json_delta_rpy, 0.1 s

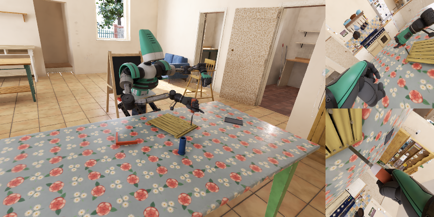R 707 -97 937, 93 -34 -13, 31 92 -22, 0, tips 32 78 94, 29 110 121, 6 34 70, -9 30 66, -21 29 65. L 552 240 1008, 22 -14 -97, -79 55 -26, 3, tips 18 -34 107, 18 -60 108, 6 -43 74, -10 -40 66, -21 -39 59. Base. Camera 1310 -1151 1424, -61 69 -38, 73 68 6

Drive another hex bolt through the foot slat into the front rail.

{"right": {"position": {"x": 0.0, "y": 0.0, "z": -0.7}, "little": {"little_x": -0.9, "little_y": 0.1, "little_z": 0.5}}}
